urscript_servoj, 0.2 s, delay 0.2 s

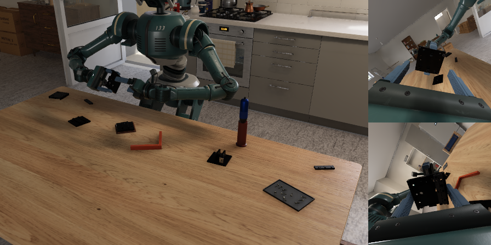R joints 45 47 -62 108 -31 37 -43, 409 -8 984, 0 100 0, 71 0 -71, 79. L joints 33 50 -46 108 -36 47 -129, 410 58 984, 1 -100 1, -71 -1 -71, 96. Torso joints 360. Base. Camera 1557 1081 1551, -76 -47 -45, -52 85 0
servoj([0.7863, 0.8276, -1.0830, 1.8904, -0.5472, 0.6433, -0.7447]) # right
rq_move(71) # right
servoj([0.5768, 0.8702, -0.8033, 1.8798, -0.6356, 0.8231, -2.2493]) # left
rq_move(32) # left
set_torso([0.360])
set_base([0.000, 0.000, 0.0000])

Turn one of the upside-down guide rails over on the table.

servoj([0.7819, 0.8258, -1.0819, 1.8879, -0.5465, 0.6449, -0.7500]) # right
rq_move(94) # right
servoj([0.6568, 0.7839, -0.9066, 1.8884, -0.7241, 0.7252, -2.1800]) # left
set_torso([0.362])
set_base([0.000, 0.000, -0.0001])
